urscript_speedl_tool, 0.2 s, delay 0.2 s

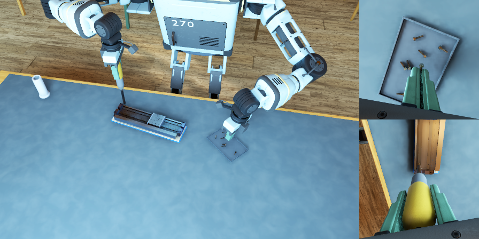R -246 785 903, -1 100 0, -11 0 -99, 34. L 188 972 732, -17 99 2, 71 10 70, 2. Base. Camera 1013, -1 76 65, 100 1 0

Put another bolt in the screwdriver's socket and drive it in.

speedl(in_tool([0.190, 0.054, -0.063, 0.00, 0.00, 0.00]), a=5) # right
rq_move(254) # right
speedl(in_tool([0.090, -0.024, -0.016, 0.51, 0.96, -0.58]), a=5) # left
rq_move(255) # left
set_base([0.000, 0.000, 0.00])
